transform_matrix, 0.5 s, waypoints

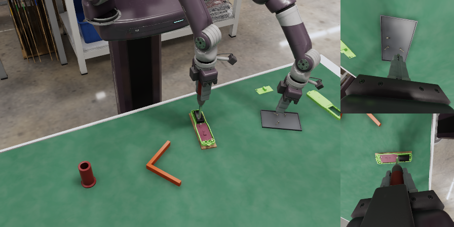R 434 24 938, -4 4 -100, -99 10 4, 32. L 530 314 830, -9 -13 -99, 82 -58 0, 2. Base. Camera 1166 -463 1682, -64 32 -69, 44 90 1
right matrix: -0.099 -0.994 -0.038 0.434 -0.995 0.097 0.036 0.024 -0.032 0.041 -0.999 0.938; gripper: 0.032
left matrix: 0.571 0.816 -0.089 0.530 0.806 -0.578 -0.128 0.314 -0.156 0.001 -0.988 0.830; gripper: 0.002
base: 0.000 0.000 0.000

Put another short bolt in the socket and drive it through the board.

right matrix: 0.362 -0.924 -0.122 0.441 -0.918 -0.376 0.123 -0.016 -0.160 0.067 -0.985 0.943; gripper: 0.022
left matrix: 0.082 0.994 -0.074 0.534 0.967 -0.097 -0.234 0.250 -0.239 -0.052 -0.969 0.830; gripper: 0.000
